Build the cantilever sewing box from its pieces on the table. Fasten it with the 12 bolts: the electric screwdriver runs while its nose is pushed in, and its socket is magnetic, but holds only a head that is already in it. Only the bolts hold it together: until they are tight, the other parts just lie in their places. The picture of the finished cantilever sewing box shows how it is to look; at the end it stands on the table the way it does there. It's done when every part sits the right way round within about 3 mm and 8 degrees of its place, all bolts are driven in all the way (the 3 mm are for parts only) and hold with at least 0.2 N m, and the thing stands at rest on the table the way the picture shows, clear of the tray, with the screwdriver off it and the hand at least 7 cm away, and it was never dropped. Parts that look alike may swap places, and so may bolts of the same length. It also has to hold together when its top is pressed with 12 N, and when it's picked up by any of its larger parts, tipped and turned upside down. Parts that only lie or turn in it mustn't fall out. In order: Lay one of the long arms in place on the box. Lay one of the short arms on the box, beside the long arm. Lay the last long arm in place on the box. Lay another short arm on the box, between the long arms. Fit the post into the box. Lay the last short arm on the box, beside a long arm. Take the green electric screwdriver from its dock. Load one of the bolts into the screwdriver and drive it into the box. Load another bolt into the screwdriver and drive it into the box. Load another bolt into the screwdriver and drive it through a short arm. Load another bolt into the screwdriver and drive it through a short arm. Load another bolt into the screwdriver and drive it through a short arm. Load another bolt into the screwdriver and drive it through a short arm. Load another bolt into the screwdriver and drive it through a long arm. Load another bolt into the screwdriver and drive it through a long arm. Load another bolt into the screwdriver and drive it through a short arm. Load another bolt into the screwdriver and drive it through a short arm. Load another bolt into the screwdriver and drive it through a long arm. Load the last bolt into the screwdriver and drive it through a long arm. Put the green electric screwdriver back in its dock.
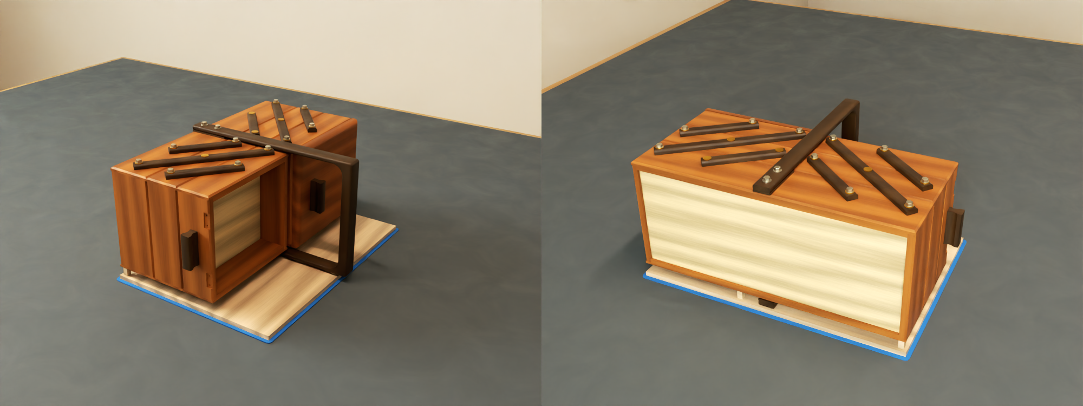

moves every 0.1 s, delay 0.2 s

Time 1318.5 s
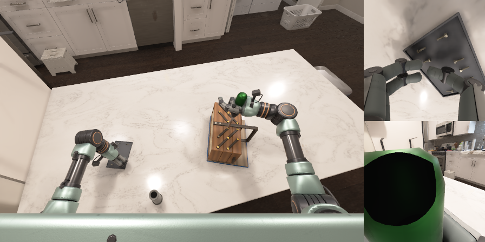C556 R535623358406504533533502594000t500506637i512469560m488469561e586624258 L421694320524597502428516568007t500513630i512489630m488489630e411628241 E500556

R501503499i499542461m501542459
R501503499i499542461m501542459
Rt500509495i499542461m501542459
Ri499542461m501542459
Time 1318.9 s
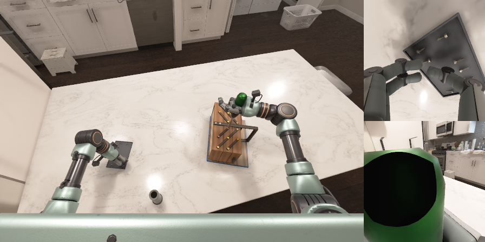C556 R535624358406504533533502594000t500506637i512469560m488469561e586624258 L421694320524597502428516568007t500513630i512489630m488489630e412628241 E500556

Ri499542461m501542459
Rt500510495i499542461m501542459
R501503499i499542461m501542459
Ri499542461m501542459
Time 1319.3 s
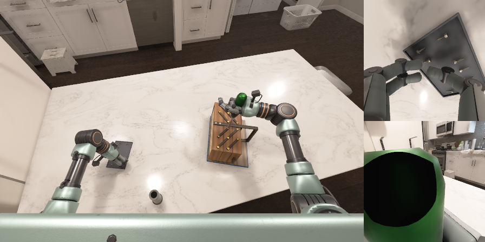C556 R535624358406504533533502594000t500506636i512469560m488469561e586624258 L421694320524597502428516568007t500513630i512489630m488489630e412628241 E500556

R501504499i499542461m501542459
Ri499542461m501542459
R501504499i499542461m501542459
Ri499542461m501542459
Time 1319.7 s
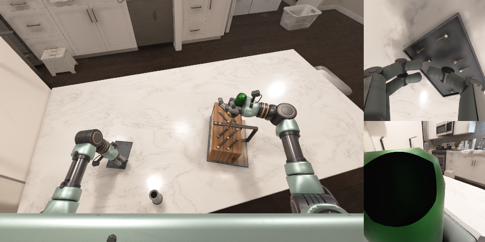C556 R535624358406504533533502594000t500506637i512469560m488469561e586624258 L421694320524597502428516568007t500513630i512489630m488489630e412628241 E500556

Ri499542461m501542459
R502504499i499542461m501542459
Ri499542461m501542459
Ri499542461m501542459
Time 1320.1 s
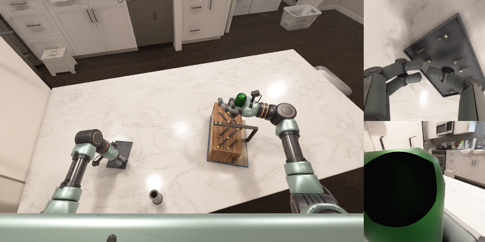C556 R535624358406505533533502594000t500506637i512469560m488469561e586625259 L421694320524597502428516568007t500513630i512489630m488489630e412628241 E500556

Ri499542461m501542459
R501504499i499542461m501542459
Ri499542461m501542459
Ri499542461m501542459
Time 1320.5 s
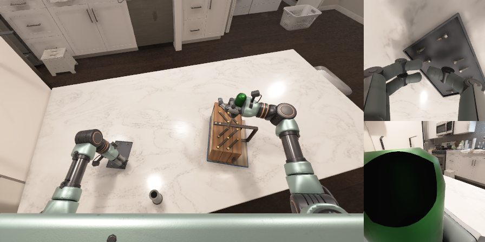C556 R535624358406505533533502594000t500506637i512469560m488469561e586625259 L421694320524597502428516568007t500513630i512489630m488489630e412628242 E500556

Ri499542461m501542459
R502504499i499542461m501542459
Ri499542461m501542459
Ri499542461m501542459
